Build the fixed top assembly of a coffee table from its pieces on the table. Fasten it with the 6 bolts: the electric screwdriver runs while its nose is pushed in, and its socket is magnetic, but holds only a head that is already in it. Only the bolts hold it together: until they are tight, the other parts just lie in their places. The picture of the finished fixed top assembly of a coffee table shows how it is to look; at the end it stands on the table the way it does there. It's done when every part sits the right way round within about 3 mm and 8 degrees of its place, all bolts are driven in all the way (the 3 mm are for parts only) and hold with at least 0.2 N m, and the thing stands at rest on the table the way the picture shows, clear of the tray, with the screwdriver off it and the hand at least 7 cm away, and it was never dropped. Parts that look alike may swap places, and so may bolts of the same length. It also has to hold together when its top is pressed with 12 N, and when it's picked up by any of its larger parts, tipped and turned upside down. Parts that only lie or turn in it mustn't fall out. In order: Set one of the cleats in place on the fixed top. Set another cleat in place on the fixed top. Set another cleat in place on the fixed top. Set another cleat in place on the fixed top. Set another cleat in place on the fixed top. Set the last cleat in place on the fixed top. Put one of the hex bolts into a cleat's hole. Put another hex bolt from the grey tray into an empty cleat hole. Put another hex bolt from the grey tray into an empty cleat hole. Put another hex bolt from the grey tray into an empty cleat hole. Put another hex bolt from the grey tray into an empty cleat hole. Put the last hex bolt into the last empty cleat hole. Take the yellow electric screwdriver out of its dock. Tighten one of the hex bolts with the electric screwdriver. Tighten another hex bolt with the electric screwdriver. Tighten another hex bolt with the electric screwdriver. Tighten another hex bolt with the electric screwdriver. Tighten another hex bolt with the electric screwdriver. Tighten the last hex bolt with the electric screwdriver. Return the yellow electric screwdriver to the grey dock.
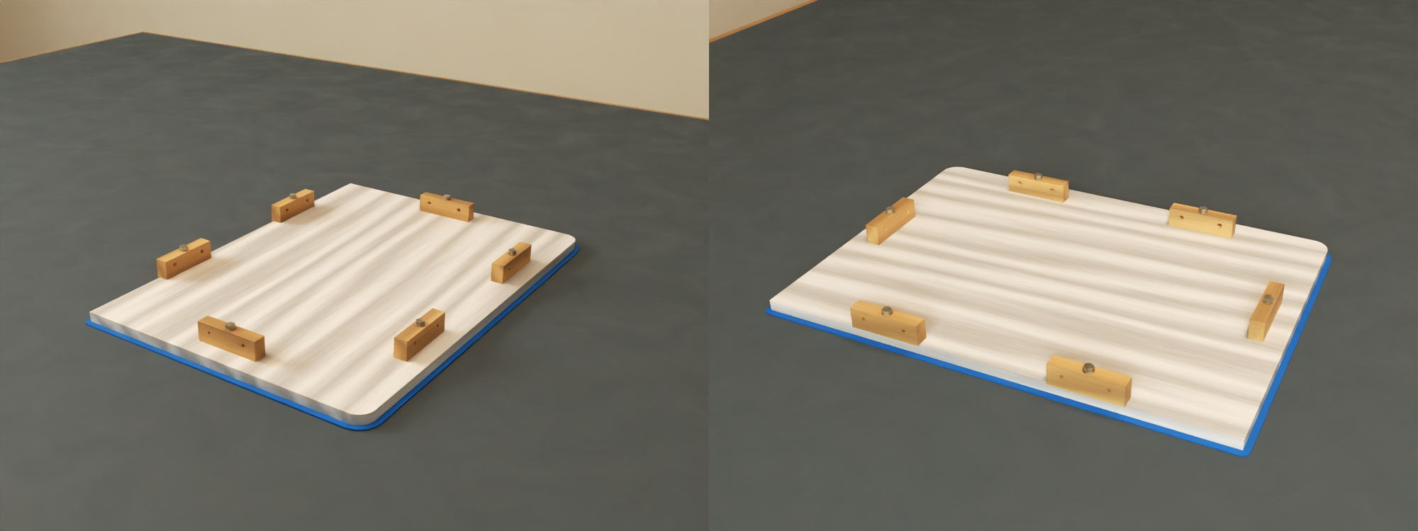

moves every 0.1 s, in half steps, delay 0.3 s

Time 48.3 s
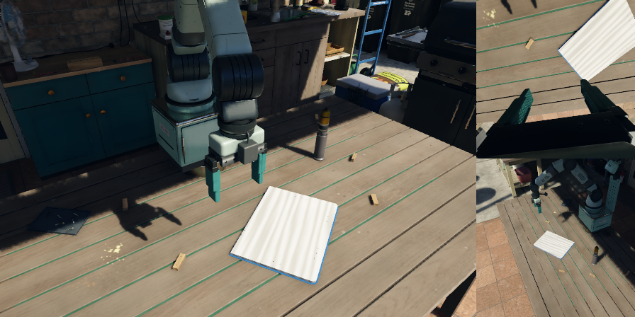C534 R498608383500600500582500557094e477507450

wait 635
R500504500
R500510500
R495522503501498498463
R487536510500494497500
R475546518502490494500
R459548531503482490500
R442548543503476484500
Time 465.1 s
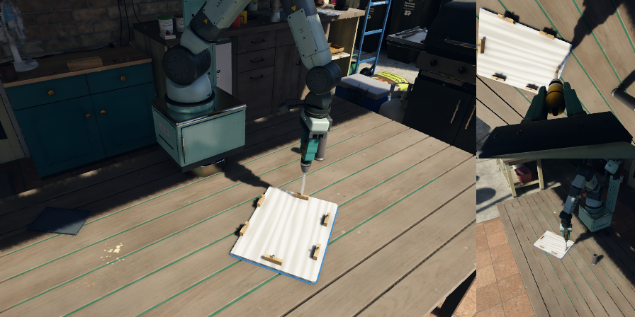C534 R548633454492600499488500599032e514509483

hold
R498508499
hold
hold
R500506500
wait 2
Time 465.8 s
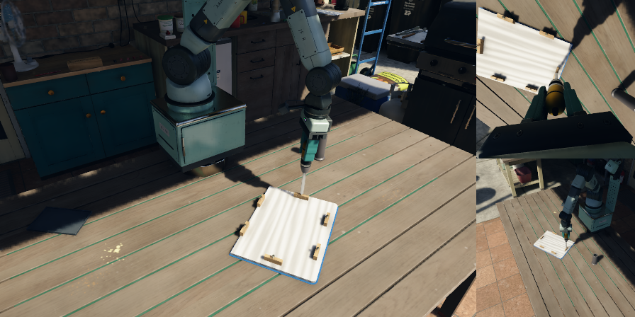C534 R548633454493600500488500599032e514509483

hold
hold
hold
R499506502
hold
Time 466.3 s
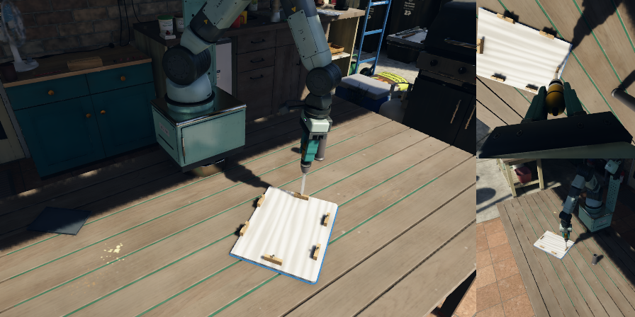C534 R548634454492600500488500599032e514509482

R500506500
R500506500
hold
R499506502
hold
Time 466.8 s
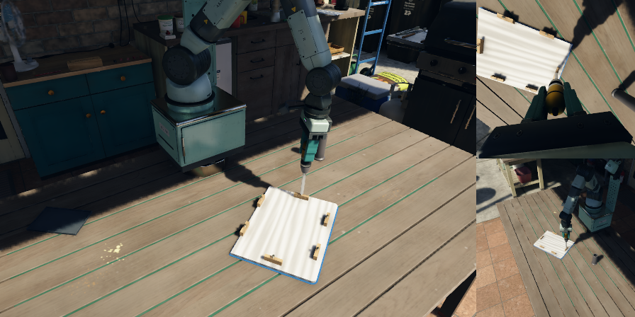C534 R548634454492600499488500599032e514509483

R500506500
hold
R500506500
hold
R500508500
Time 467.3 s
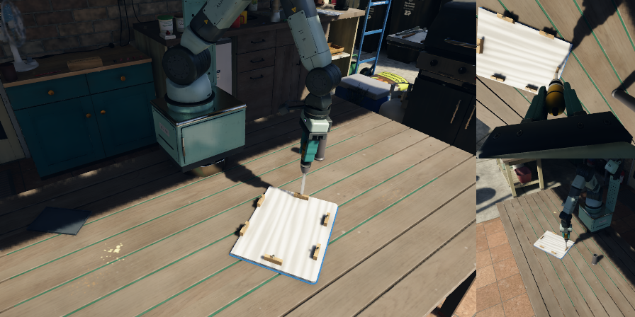C534 R548634454492600499488500599032e514509483

hold
hold
hold
hold
hold
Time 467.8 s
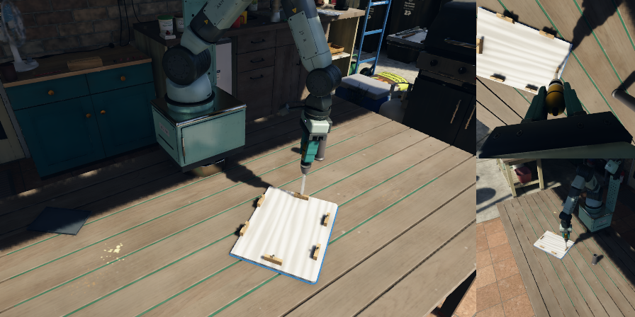C534 R548634454492600499488500599032e514510482

hold
hold
R499508502
hold
hold
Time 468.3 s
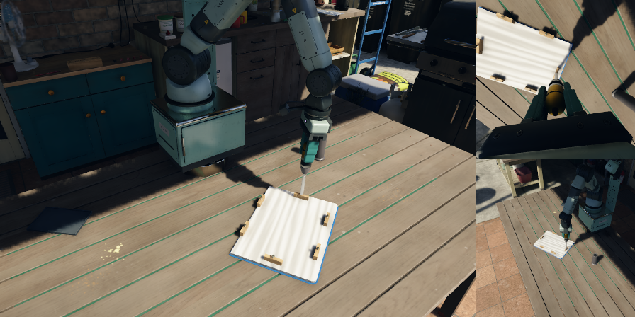C534 R548634454492600499488500599032e514510482

hold
hold
R500506500
hold
hold
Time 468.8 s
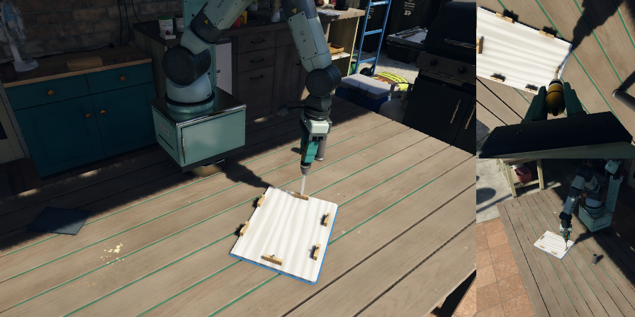C534 R548635454492600499488500599032e515510482

hold
hold
hold
R497506500
hold
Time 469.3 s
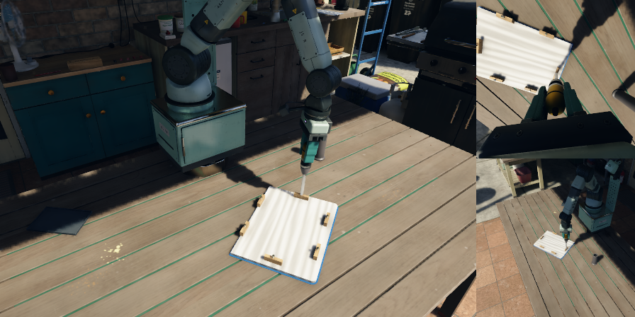C534 R548635454492600499487500599032e515510482

hold
R500506500
hold
hold
hold
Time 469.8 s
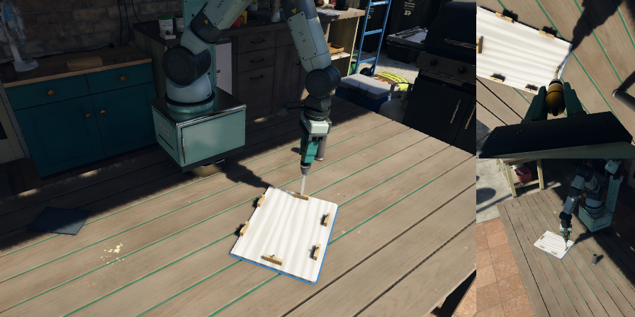C534 R548635454493600499488500599032e515510482

hold
hold
hold
hold
hold
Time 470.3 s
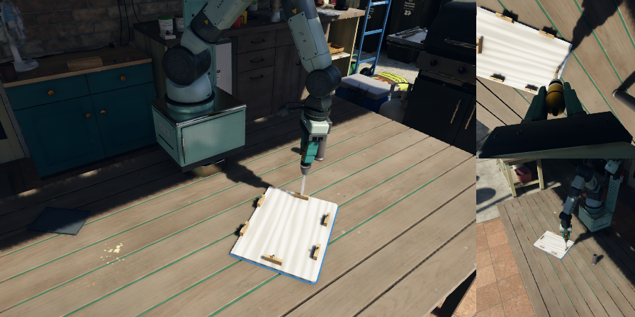C534 R548635454492600500488500599032e515510482

hold
hold
hold
hold
hold
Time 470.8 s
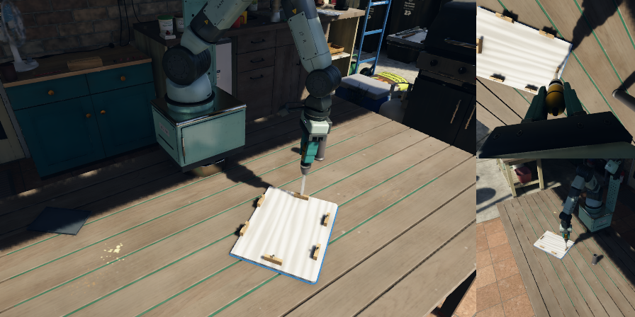C534 R548635454492600499488500599032e515510482

hold
hold
hold
hold
hold
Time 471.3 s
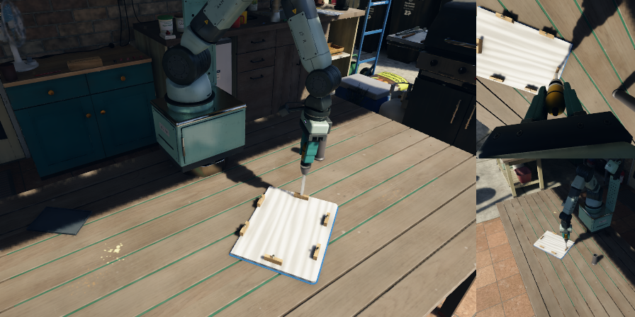C534 R548635454492600499488500599032e515510482

R500504500
R500496500
R503484497
R505468491
R515456476
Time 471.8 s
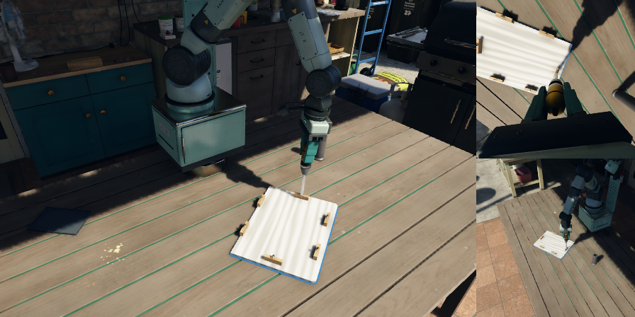C534 R548635454492600500488500599032e514509482

R528460453
R539470431
R543480419
R542488421e525534466
R534494437
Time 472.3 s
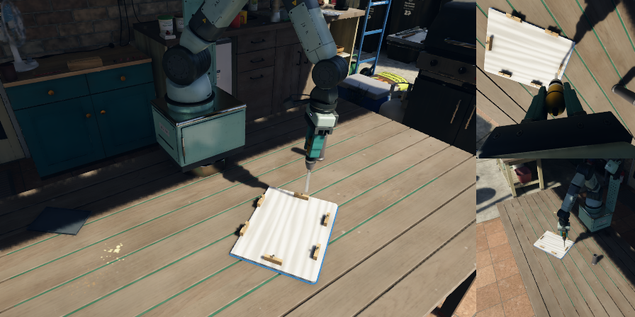C534 R553626446492600499488500599032e513509480

R525498451
R517500470
R510500482
hold
hold
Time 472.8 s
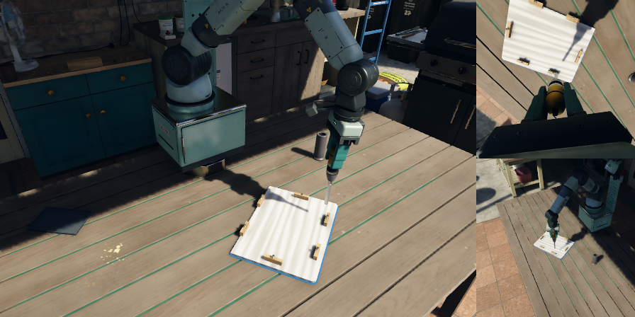C534 R562624429492600499488500599032e518516472

hold
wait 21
R500500500
R500504500
R500512500
R500518500
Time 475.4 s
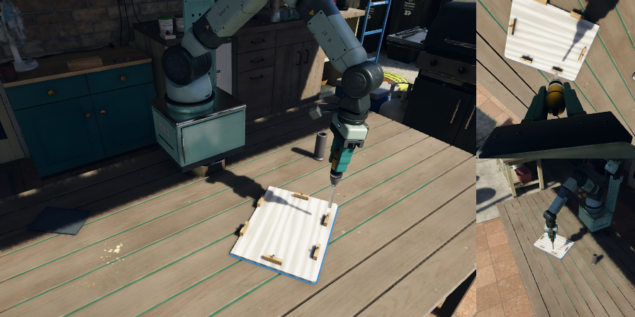C534 R563624428492600499488500599032e518517472

R500520500
R500518500
R500516500
R500512500
R500506500
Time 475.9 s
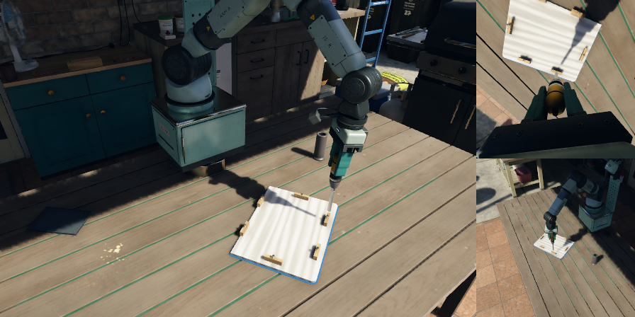C534 R563629428492600499488500599032e520519471

R500504500
hold
R500504500
R500504500
R500504500
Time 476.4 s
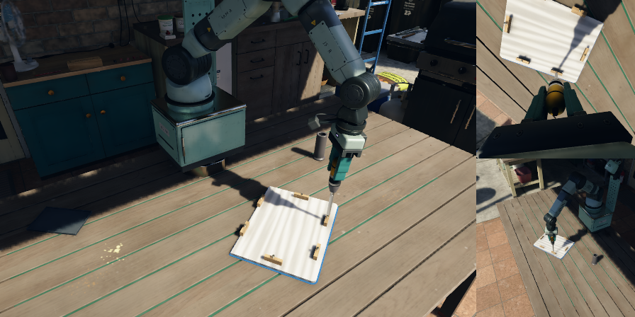C534 R563631428492600499488500599032e521520470

R500506500
R500508500
R499510502
hold
hold
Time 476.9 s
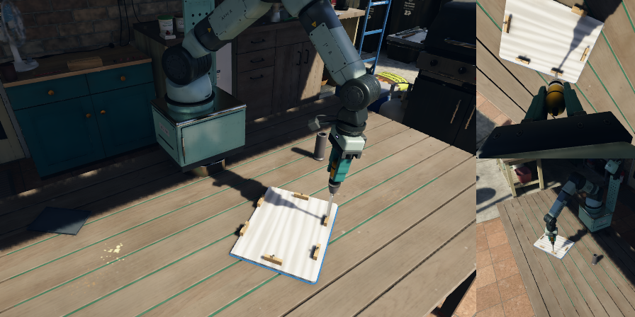C534 R563632428492600499488500599032e521521470

hold
hold
hold
hold
hold
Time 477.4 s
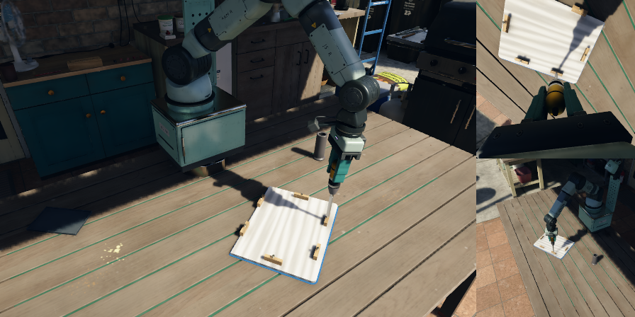C534 R563633428492600499488500599032e521521470

R500506500
R500508500
R500510500
R500510500
hold
R499508502
R499508502
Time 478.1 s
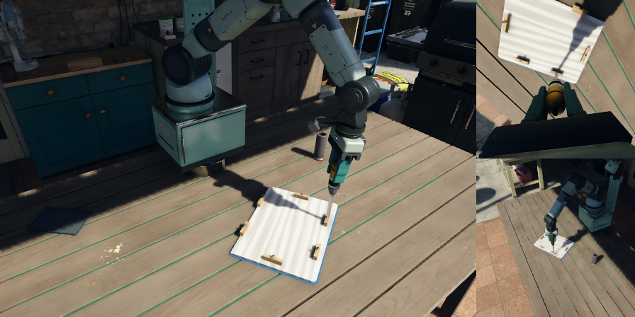C534 R563633428492600499488500599032e521521470

hold
hold
R500508500
hold
R499508502
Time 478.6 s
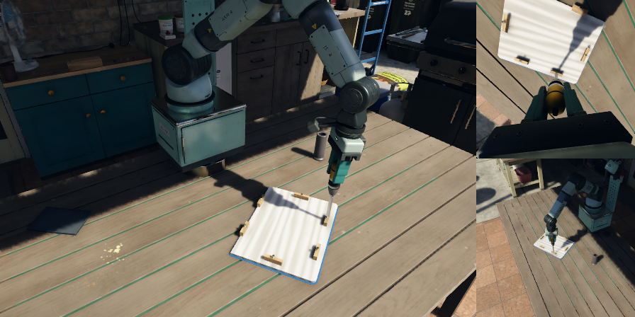C534 R563633428492600499488500599032e521521470

R499508502
hold
R499508502
hold
hold
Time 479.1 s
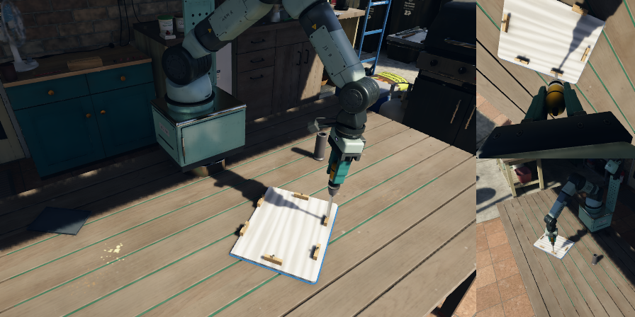C534 R563634428492600499488500599032e522522470

R500508500
hold
R499510502
hold
hold
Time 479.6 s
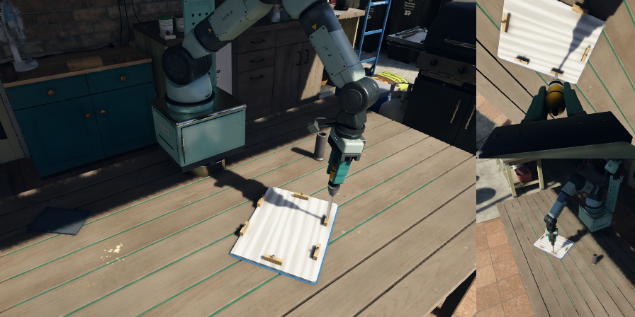C534 R563634428492600499488500599032e522522469

hold
hold
hold
hold
R500510500
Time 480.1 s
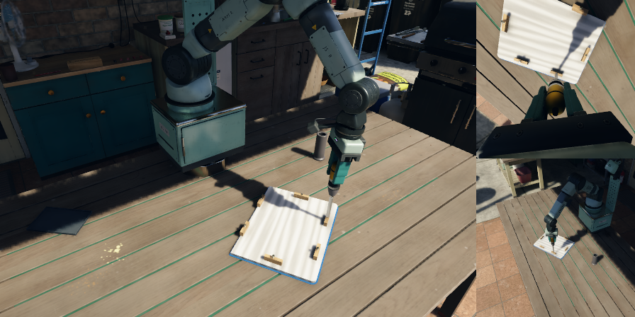C534 R563634428492600499488500599032e522522470

hold
hold
R499508502
hold
hold
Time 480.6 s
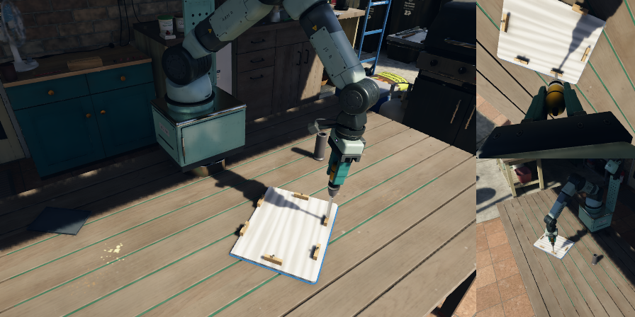C534 R563634428492600499488500599032e522522469

hold
hold
R500510500
hold
R499508502
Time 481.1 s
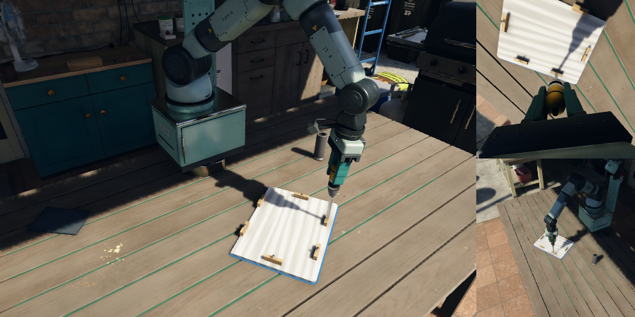C534 R563634428492600499488500599032e522522469

hold
hold
hold
hold
R497510500
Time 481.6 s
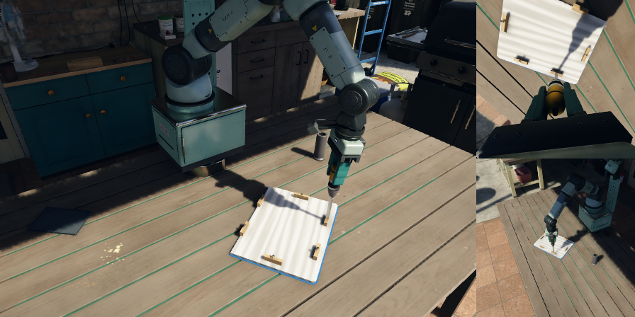C534 R563635428492600499488500599032e522522469

hold
hold
hold
R500508500
hold
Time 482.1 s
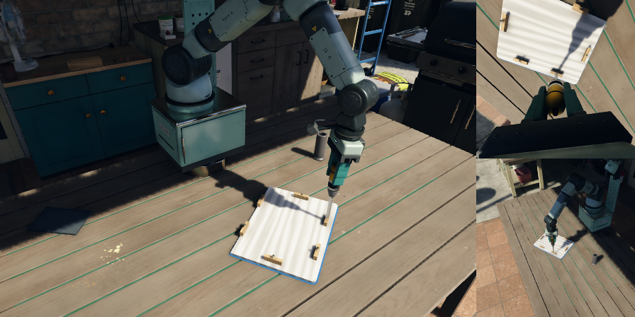C534 R563635428492600499488500599032e522522469

hold
hold
hold
hold
hold
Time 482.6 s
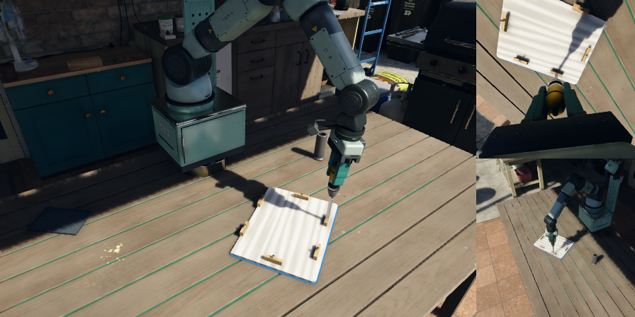C534 R563635428492600499488500599032e522522469

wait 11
R499504502
R500498500
R500488497
R499474494
R492460481500502500500
R482458462500504500500
R473466439500508500500
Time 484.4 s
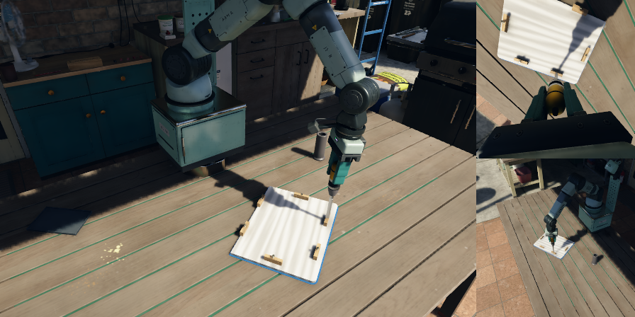C534 R563633428492600500488500599032e521521469

R467478427500508500500
R463486418500508500500
R467490424498508499500
R471494435500508500500
R476496447500506500500
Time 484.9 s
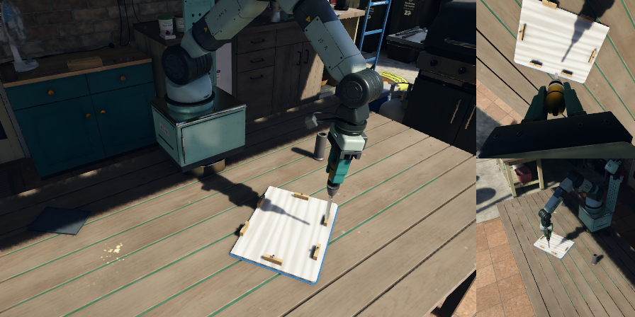C534 R557625414492600500494500600032e516520462

R482498462499504502500
R489500476
R495502488500502500500
hold
hold
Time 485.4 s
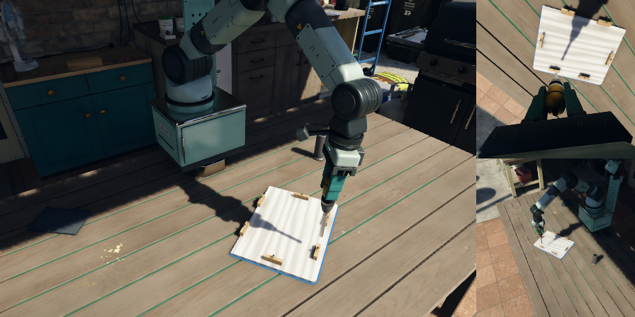C534 R550624398492600500499500600032e514524455

hold
hold
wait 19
R500504500e507504504
R500512500
R500518500
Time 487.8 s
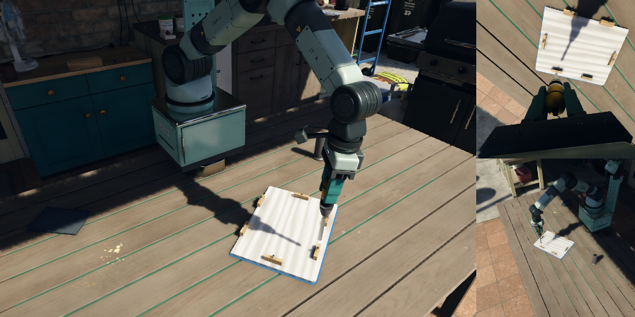C534 R550624398492600500500500600032e513524455

R500520500
R500518500
R500516500
R500510500
R500506500
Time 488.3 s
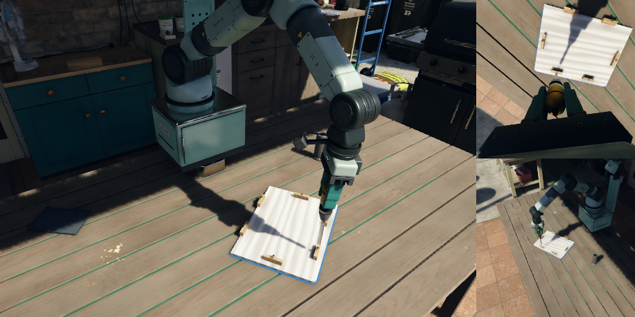C534 R550629398492600500500500600032e515527454

R500504500
R500504500
R500504500
R500504500
R500504500
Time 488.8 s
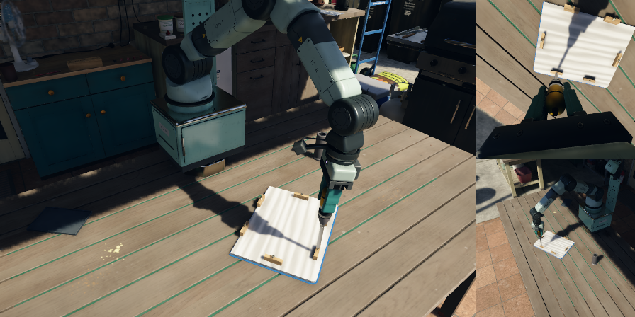C534 R550632398492600500500500600032e516528453

R499504502
R499504502
R499506502
R500508500
hold
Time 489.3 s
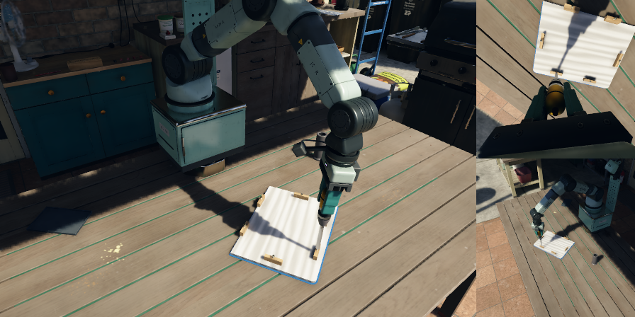C534 R550633398492600500500500600032e516528453

hold
hold
hold
hold
hold
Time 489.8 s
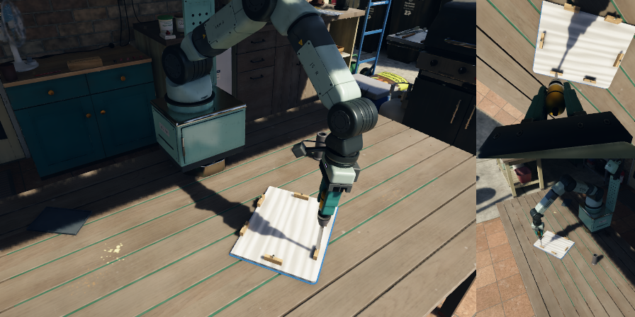C534 R550633398492600500500500600032e516528453

hold
R499506502
R499508502
R500510500
R500510500
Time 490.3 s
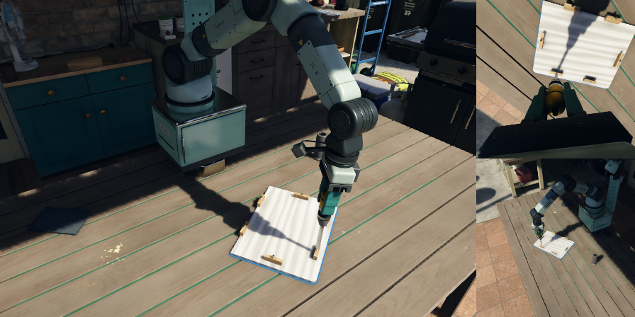C534 R550633398492600500500500600032e516528453

hold
R499508502
hold
R499508502
hold
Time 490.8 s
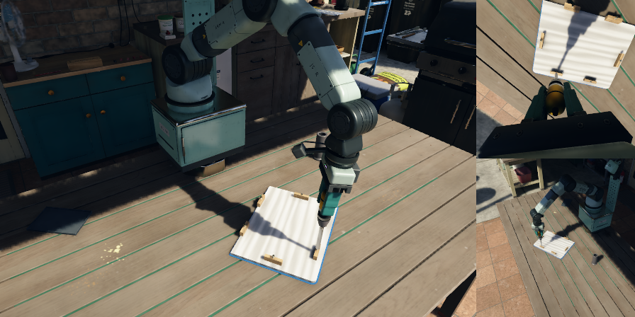C534 R550634398492600500500500600032e516529453

hold
R499510502
hold
hold
hold
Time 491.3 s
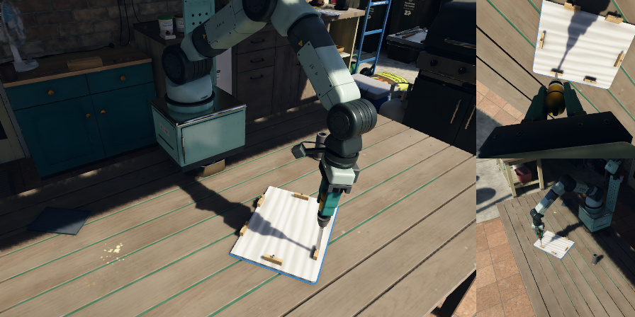C534 R550634398492600500500500600032e516529453

R500508500
hold
hold
hold
hold
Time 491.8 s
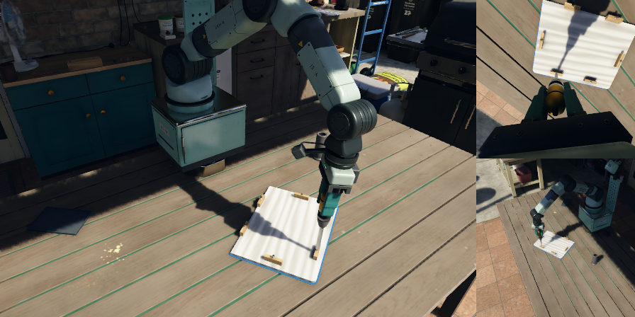C534 R550634398492600500500500600032e516529453

R499510502
hold
hold
hold
hold
